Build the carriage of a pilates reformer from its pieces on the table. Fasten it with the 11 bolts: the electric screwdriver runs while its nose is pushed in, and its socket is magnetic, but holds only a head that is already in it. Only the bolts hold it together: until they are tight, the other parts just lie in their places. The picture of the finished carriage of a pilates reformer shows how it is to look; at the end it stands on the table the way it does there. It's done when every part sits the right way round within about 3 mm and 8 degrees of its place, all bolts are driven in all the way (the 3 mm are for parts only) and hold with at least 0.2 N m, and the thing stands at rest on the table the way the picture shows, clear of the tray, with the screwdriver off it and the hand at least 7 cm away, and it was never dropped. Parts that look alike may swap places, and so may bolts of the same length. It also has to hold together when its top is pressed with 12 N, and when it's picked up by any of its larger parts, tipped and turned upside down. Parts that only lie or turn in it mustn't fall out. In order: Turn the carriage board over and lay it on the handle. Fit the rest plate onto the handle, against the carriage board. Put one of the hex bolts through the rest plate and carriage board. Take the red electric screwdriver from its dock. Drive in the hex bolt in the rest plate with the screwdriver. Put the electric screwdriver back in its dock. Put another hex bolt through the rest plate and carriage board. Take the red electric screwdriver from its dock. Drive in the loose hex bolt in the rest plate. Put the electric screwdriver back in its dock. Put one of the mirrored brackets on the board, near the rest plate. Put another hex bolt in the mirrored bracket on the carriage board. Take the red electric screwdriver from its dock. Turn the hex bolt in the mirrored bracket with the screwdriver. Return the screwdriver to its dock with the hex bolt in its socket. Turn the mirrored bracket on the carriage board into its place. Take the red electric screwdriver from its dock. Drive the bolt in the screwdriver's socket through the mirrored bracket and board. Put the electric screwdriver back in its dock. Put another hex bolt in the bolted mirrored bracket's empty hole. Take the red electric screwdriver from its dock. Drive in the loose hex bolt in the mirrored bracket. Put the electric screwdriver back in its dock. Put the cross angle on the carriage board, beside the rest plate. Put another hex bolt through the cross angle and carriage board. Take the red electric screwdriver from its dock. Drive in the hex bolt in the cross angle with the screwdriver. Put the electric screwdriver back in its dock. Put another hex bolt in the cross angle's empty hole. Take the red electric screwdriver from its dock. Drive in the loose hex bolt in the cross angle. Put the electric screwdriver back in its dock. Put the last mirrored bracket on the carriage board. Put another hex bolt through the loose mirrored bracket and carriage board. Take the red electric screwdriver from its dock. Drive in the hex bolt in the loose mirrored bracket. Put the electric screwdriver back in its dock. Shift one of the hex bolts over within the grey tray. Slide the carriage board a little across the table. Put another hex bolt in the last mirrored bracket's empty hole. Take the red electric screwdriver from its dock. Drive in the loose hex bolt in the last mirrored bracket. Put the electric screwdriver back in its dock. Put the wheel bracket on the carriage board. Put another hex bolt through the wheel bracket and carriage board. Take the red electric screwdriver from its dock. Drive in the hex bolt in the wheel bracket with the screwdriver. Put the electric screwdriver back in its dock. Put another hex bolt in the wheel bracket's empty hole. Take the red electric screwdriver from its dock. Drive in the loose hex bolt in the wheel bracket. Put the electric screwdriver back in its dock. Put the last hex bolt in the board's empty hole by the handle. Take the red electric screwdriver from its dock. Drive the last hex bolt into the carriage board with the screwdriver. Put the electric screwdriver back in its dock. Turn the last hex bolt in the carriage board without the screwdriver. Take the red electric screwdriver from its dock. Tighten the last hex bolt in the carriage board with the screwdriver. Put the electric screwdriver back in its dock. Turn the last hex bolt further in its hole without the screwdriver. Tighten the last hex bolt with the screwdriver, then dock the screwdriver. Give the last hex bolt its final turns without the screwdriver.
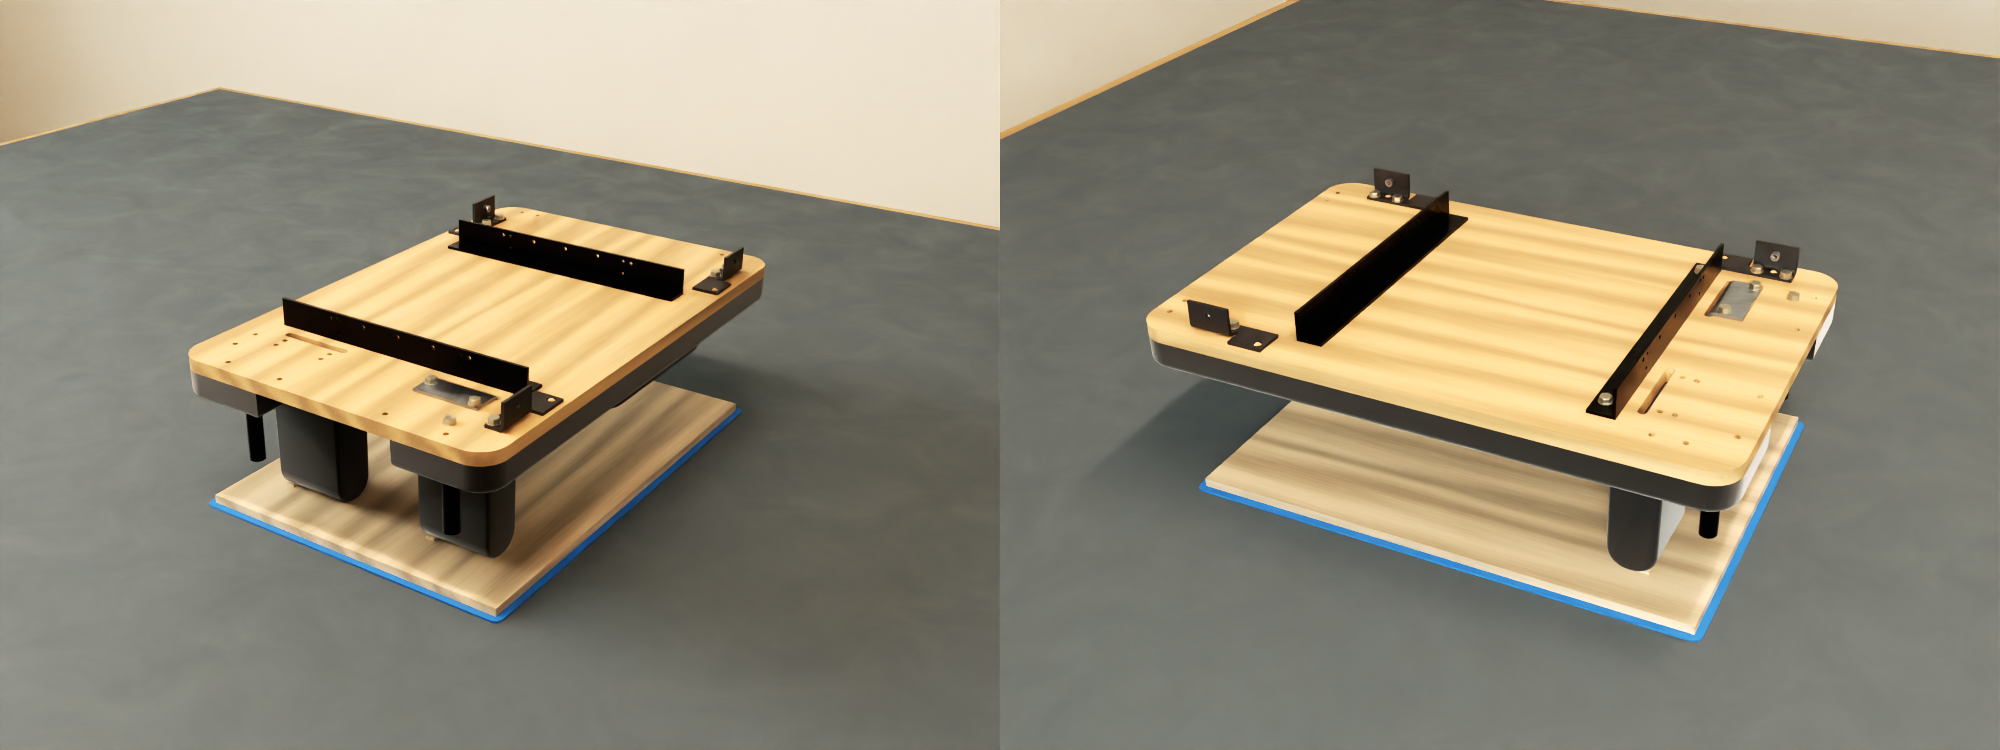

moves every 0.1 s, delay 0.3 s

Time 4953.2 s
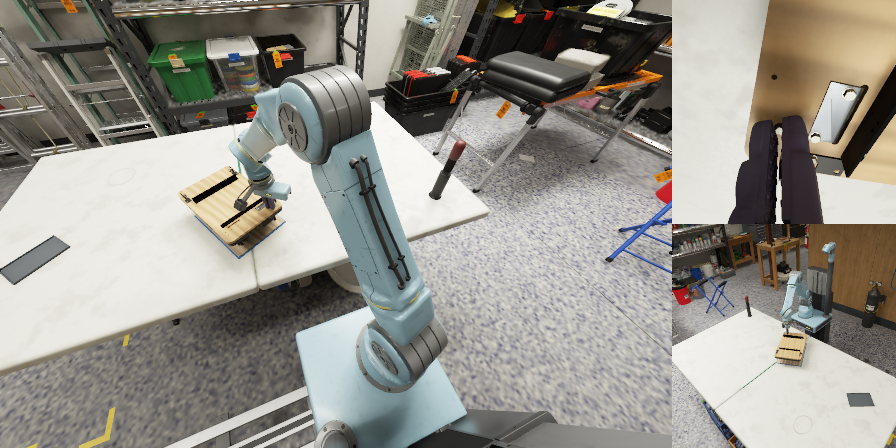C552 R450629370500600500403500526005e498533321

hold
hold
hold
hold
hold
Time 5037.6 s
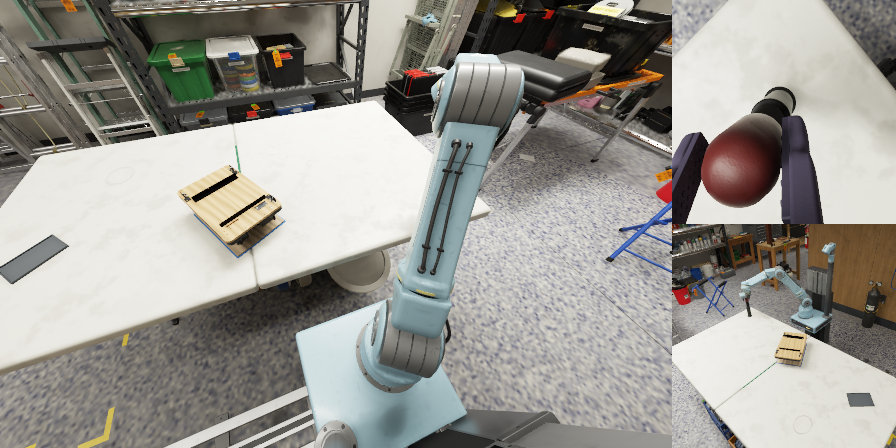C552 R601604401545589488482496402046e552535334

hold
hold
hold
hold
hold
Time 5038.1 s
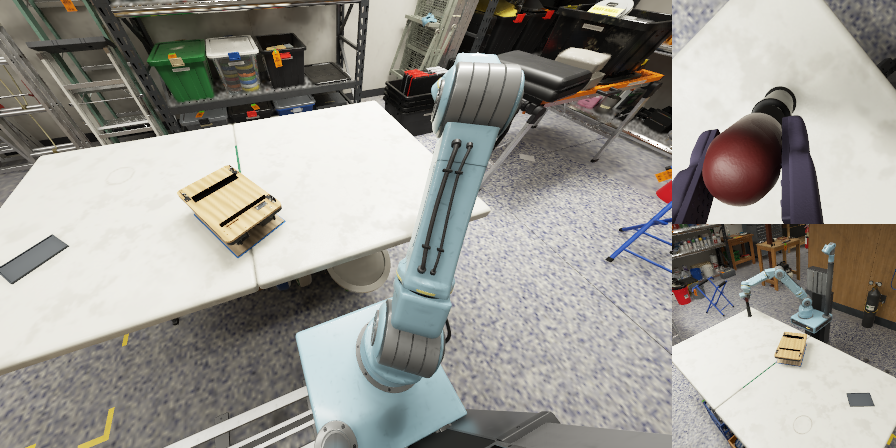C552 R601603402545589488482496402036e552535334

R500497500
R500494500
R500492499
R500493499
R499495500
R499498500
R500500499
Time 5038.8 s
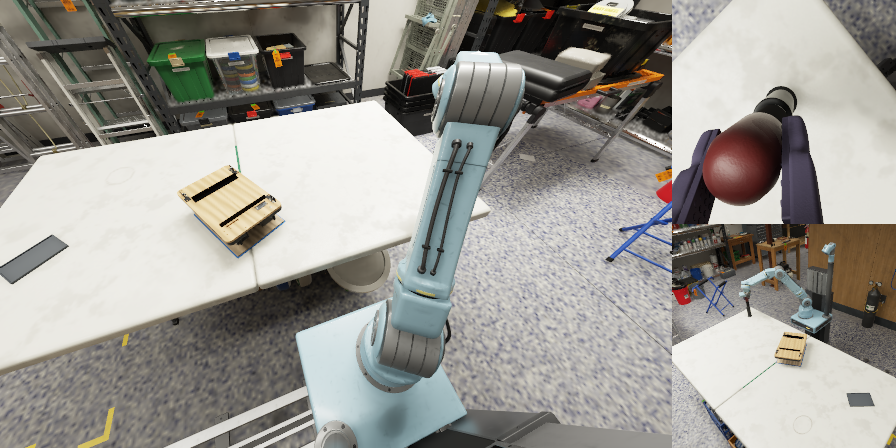C552 R601602402545589488482496402035e552535334

R500499499
hold
hold
hold
hold
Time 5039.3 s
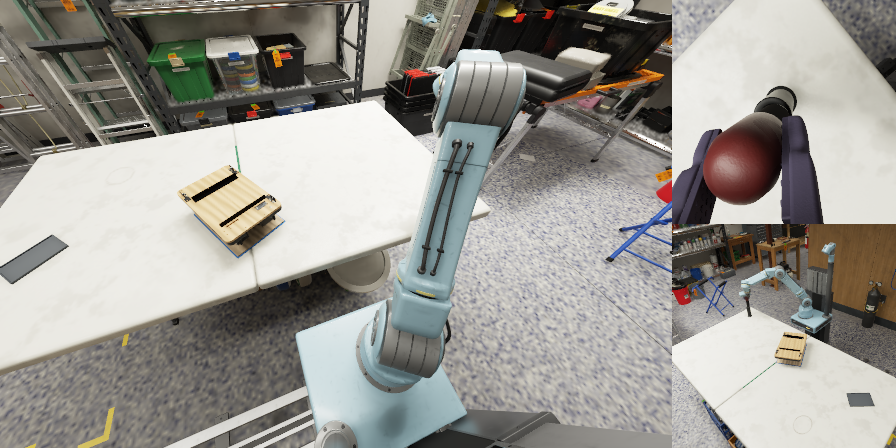C552 R601601401545589488482496402034e552535333

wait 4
R500497500
R500491499
R501482499
R501472501
R500466502
R499462502
R500460501
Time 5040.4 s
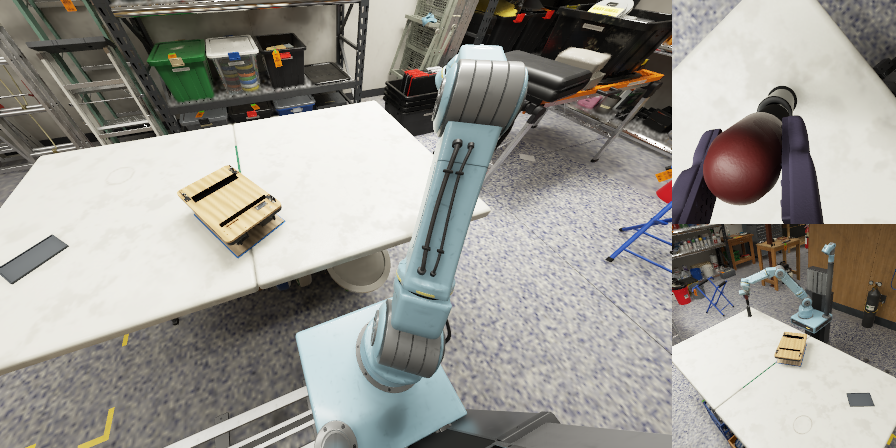C552 R602595402545589488482496402034e552534332

R501461500
R501466500
R500474500
R496481500501502500500
R486483496503507501500
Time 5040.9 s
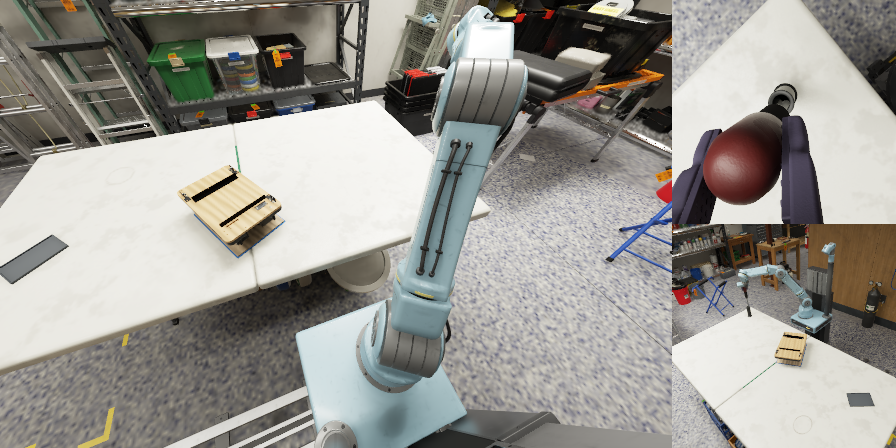C552 R602574402545589488482496402034e551534332

R473485493505512503500
R460492492507517504500
R451500491507522505500
R445504489507523506500
R443505488507524506500
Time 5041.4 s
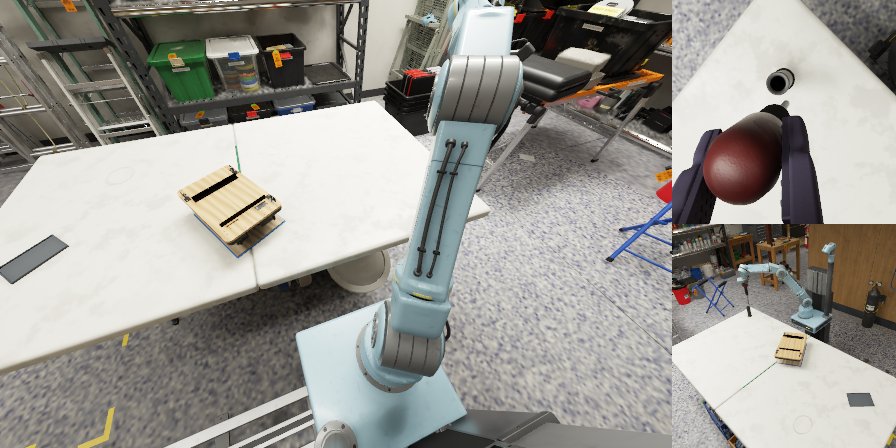C552 R593565400540591487469501405034e548532331

R443503487506525505500
R445503487505525505500
R446503489504525505500
R446503491503525505500
R445502491502525505500
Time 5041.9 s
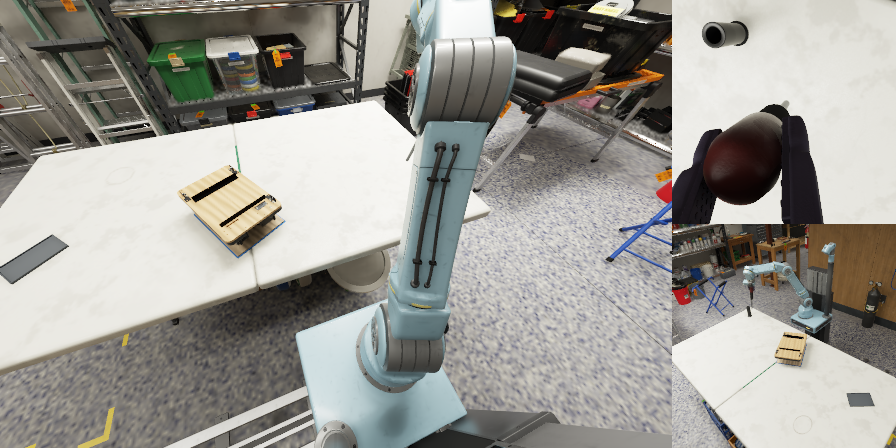C552 R563567394524596485430506429034e538526323

R445501490502525505500
R444503489501526505500
R445505489500526505500
R446505489499525504500
R445504489498525504500
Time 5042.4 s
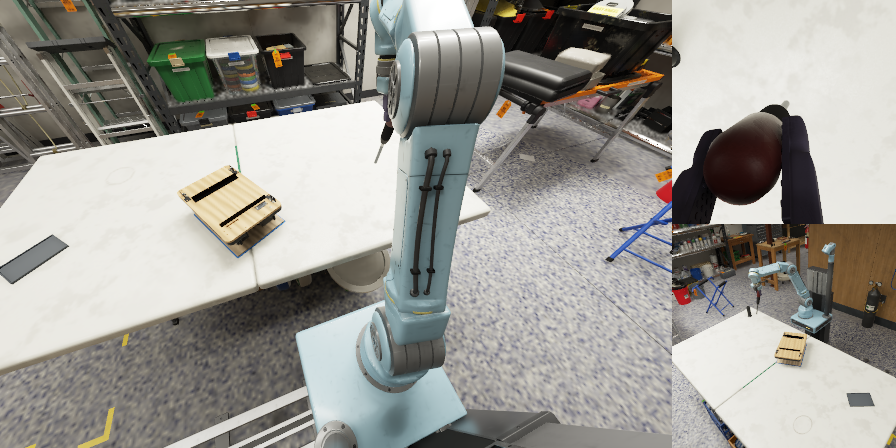C552 R533569389507598482405501470034e530524317

R446503490497525504500
R447501489496525504500
R446501488495525504500
R447501488495525504500
R448502490494525503500
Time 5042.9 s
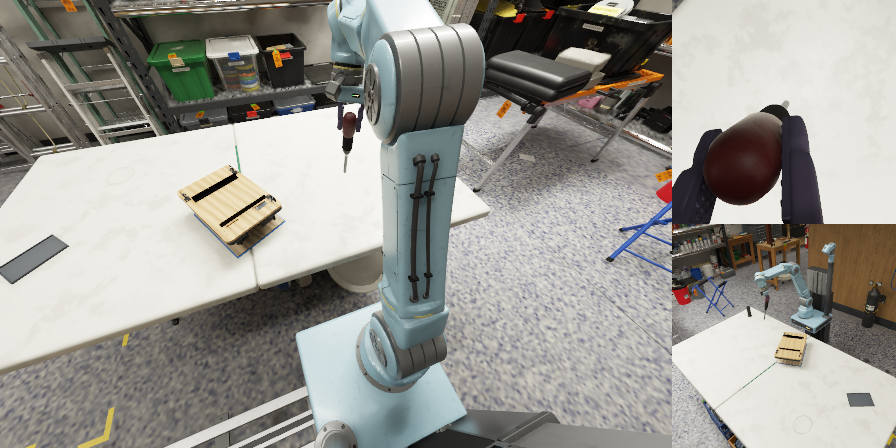C552 R503572383490597479402493517034e523523313

R447503490493525503500
R447504489492524503500
R449503488492523503500
R451501490492521503500
R459500493493517503500
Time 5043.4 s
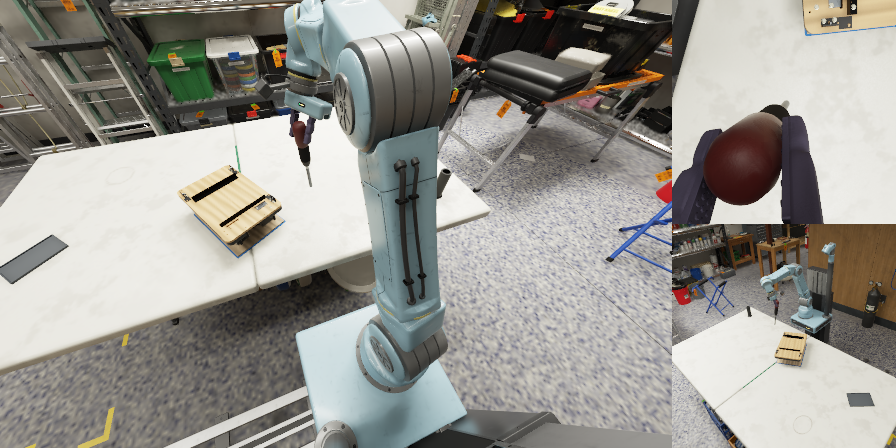C552 R474573376473593476421493561034e515523312

R470501495495513502500
R481503497497508501500
R491505499498504501500
R497506500
R500504500
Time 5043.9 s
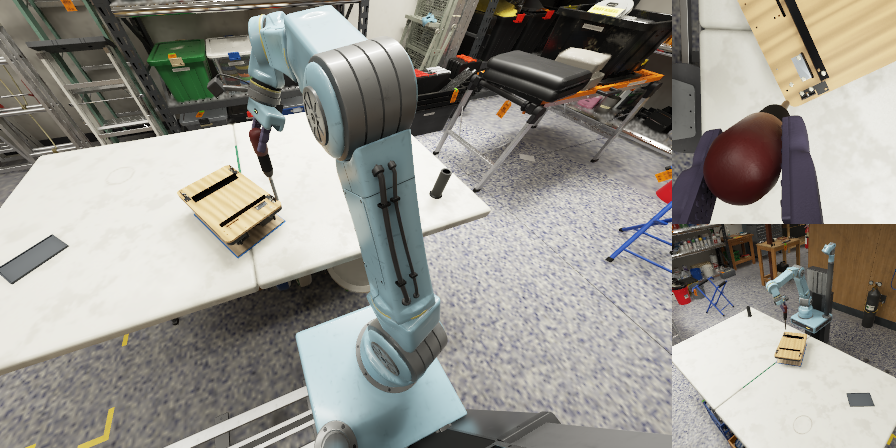C552 R452574372461589475446499584034e507525311

hold
R501500499
hold
R500499500
hold
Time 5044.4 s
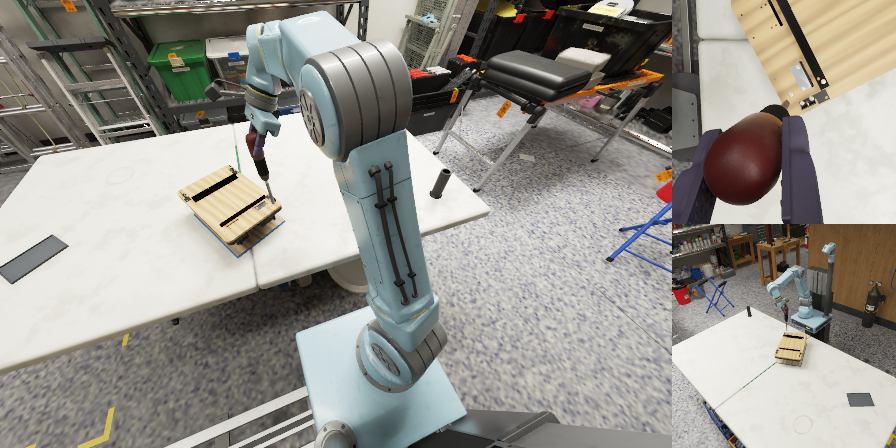C552 R450577372460588475447500585034e506525311

hold
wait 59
R497501501
R494502502499500501500
R494503502
R496502501500499501500
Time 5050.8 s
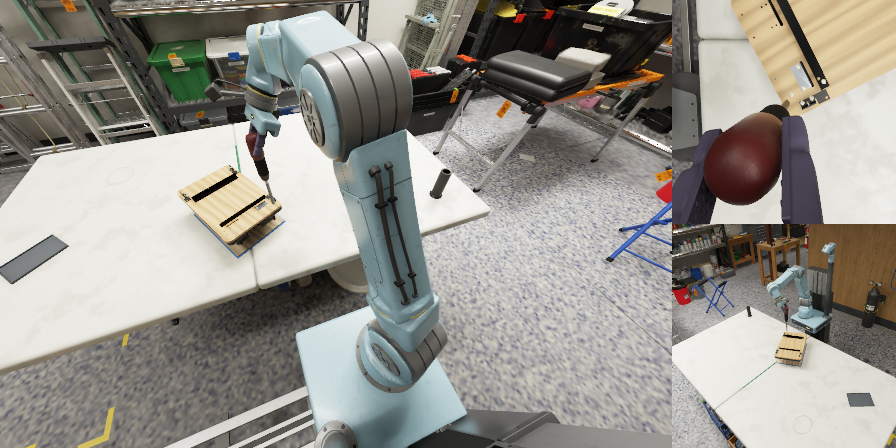C552 R450577372460588475447500585034e506525311

R498501500
R500501500500500500500
hold
R500500500
hold
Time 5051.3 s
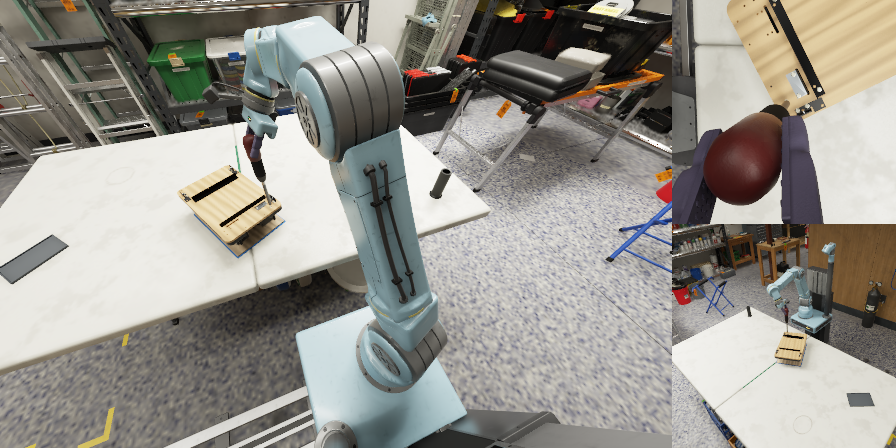C552 R448578372459587475446499584034e505526313

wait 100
R500499499
R500499498
R499499498
hold
hold
hold
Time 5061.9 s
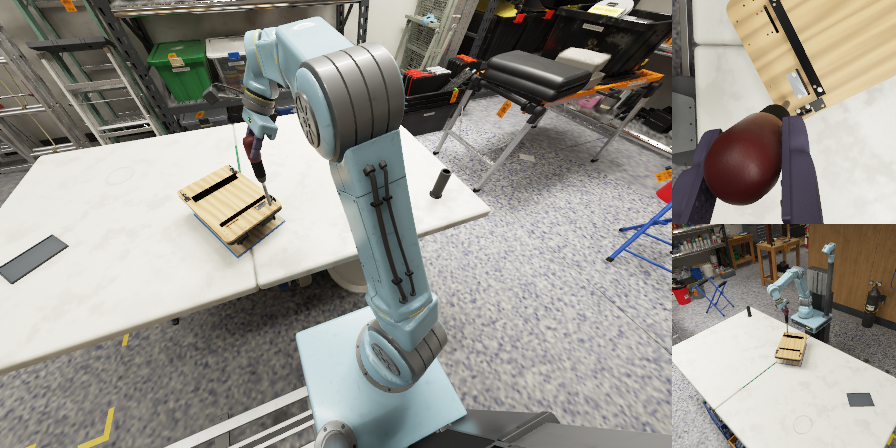C552 R448579372459587475447499585034e505526313

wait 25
R501499499
R502499499500500501500
R502499500
hold
hold
hold
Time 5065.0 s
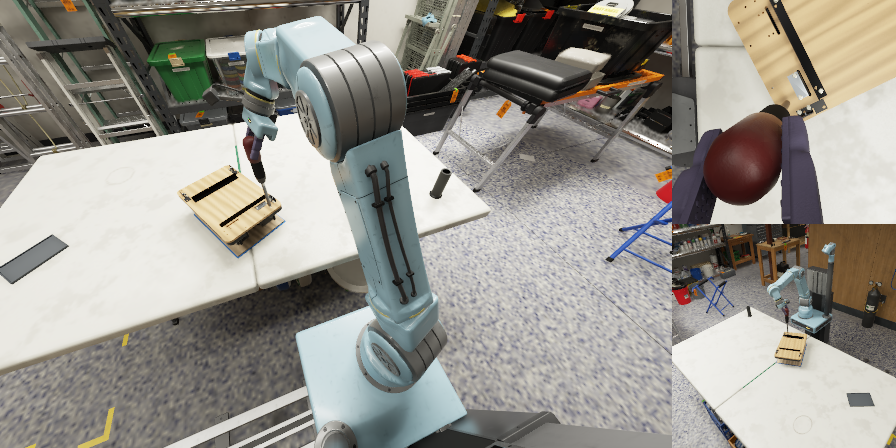C552 R448579372458587475447499585034e505526312

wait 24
R501502500
R501505500e502506500
R500505500
hold
hold
hold
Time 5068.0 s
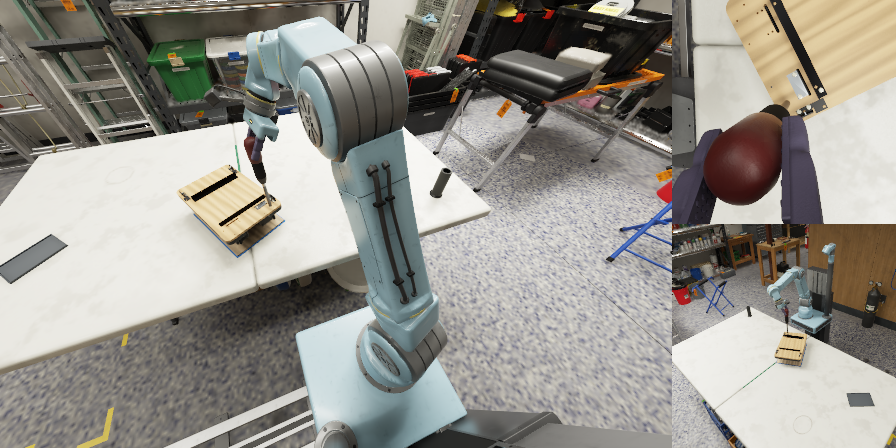C552 R448579372458587475447499585034e506525312

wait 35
R501500500499503500500
R501500500499507500500
R501501500500509500500
R501503500500509500500
R500504501499507500500
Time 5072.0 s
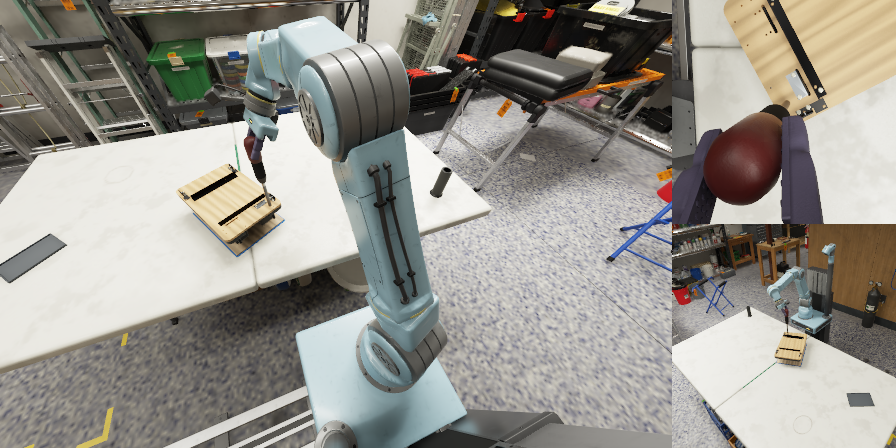C552 R448579372457587476450499586034e506526312

R499505501499504499500
R499505500
R500505500
R501505500
R499506499500500500500
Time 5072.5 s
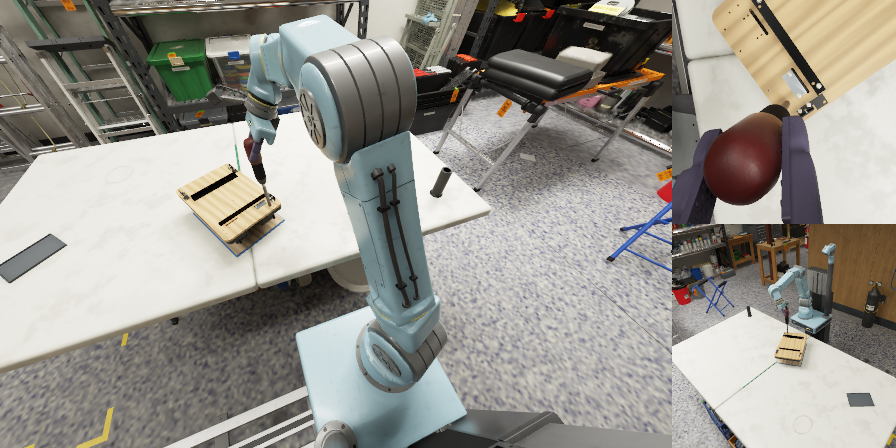C552 R448580372455587481460499591034e507524309

R500506500
R500506500
hold
R500504500
R500503500
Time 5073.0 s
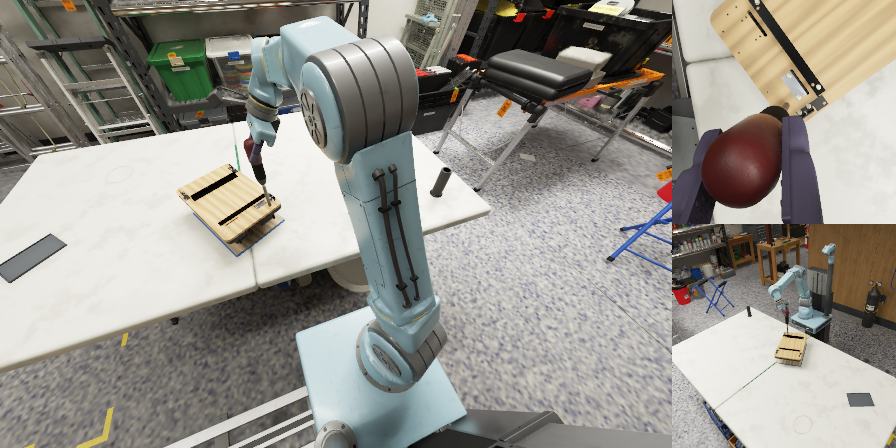C552 R448580372454587482461498592034e507524309

R500504500
R500503501
R500500501
R500498500
R500497500
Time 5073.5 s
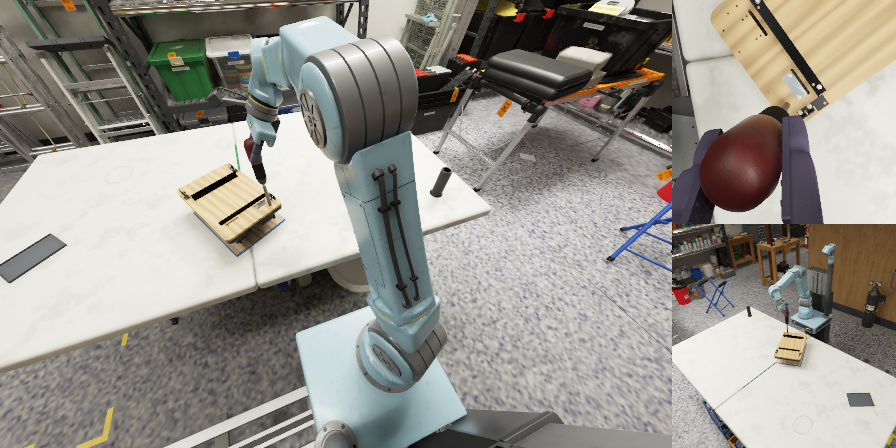C552 R448581372454587482461499592034e507524309

R500496500500499500500
R500494500500497500500
R500494500500497500500
R500496499499497500500
R500494498
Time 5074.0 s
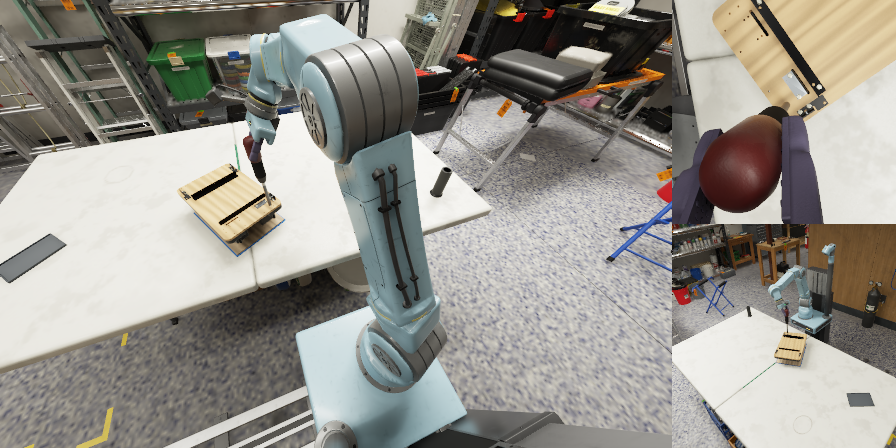C552 R448579372455587481460499592034e507524309

R500493499500499500500
R500494499
hold
hold
R501500500
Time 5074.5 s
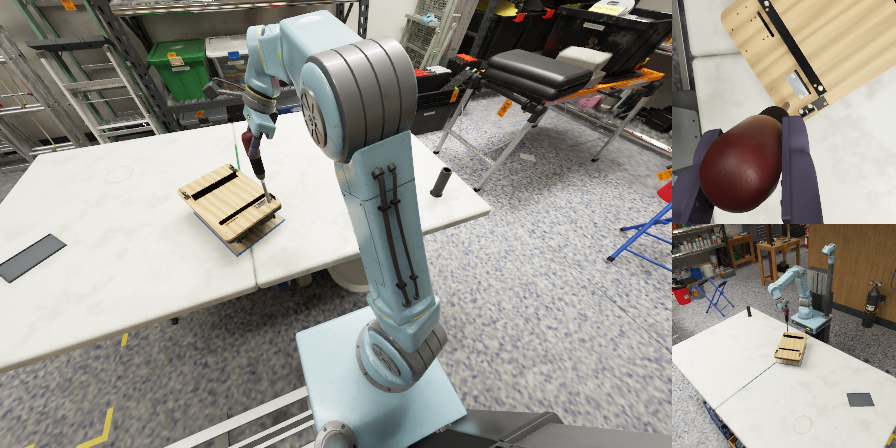C552 R448576372455587479456499590034e507525310

hold
hold
R500499500
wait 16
R502498500
R504496499499501499500
R505496499
